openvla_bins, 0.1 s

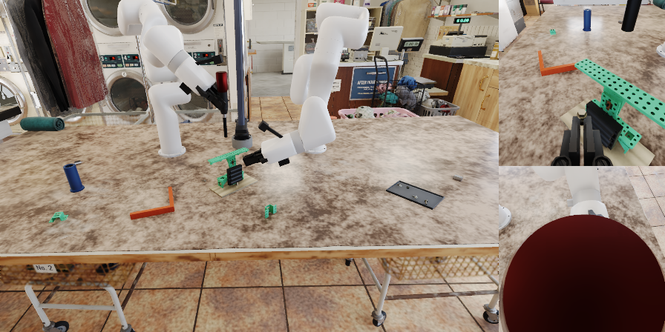R -98 -212 899, 72 66 21, -15 44 -89, 29. L 5 -23 940, -92 34 19, 2 -45 89, 3. Camera 525, -3 -89 -45

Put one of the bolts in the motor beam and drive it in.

128 128 128 128 128 128 0 118 118 134 128 122 133 0
